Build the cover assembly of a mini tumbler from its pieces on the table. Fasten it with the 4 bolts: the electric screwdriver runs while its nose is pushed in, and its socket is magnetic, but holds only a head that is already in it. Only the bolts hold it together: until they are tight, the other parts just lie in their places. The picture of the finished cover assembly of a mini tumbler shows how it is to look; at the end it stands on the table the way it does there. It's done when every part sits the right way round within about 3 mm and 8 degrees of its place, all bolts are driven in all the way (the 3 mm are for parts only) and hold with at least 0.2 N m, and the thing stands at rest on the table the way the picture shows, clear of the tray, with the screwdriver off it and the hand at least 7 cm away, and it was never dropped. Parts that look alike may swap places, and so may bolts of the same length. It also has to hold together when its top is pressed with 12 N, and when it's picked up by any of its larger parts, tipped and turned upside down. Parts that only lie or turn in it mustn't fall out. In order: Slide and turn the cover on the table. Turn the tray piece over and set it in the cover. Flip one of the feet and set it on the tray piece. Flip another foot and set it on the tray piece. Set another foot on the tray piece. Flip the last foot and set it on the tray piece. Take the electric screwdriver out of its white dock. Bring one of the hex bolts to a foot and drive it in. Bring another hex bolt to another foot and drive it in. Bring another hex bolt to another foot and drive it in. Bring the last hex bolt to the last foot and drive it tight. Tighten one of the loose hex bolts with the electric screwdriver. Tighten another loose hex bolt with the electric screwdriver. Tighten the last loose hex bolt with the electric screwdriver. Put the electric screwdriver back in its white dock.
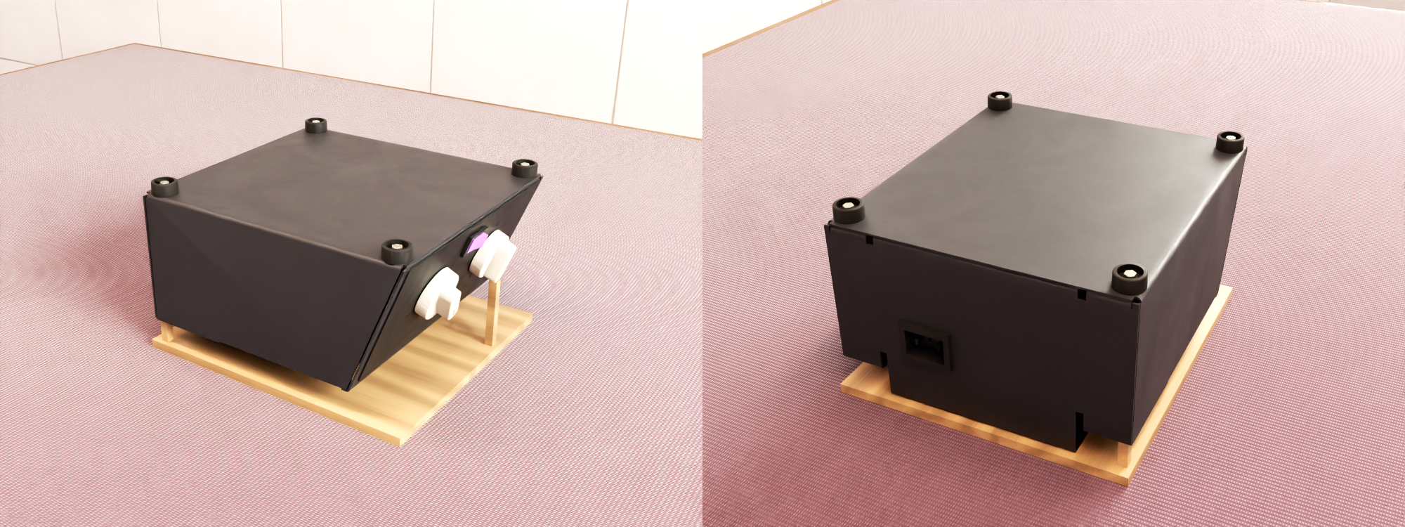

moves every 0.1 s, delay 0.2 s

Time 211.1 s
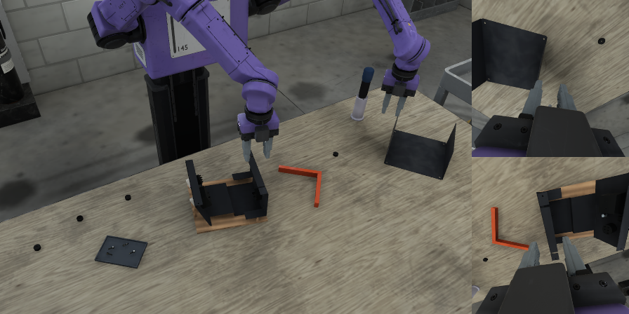C543 R514690452500600500403500476044e453586484 L622697513500600500407500536030e587606580

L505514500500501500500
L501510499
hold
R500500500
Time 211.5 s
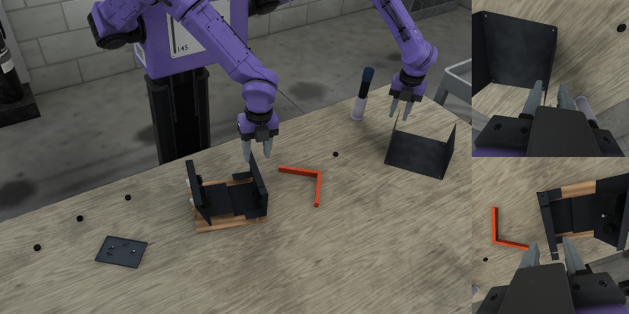C543 R513690452501600500403501476044e453586484 L628704515500600500408500540030e589611579

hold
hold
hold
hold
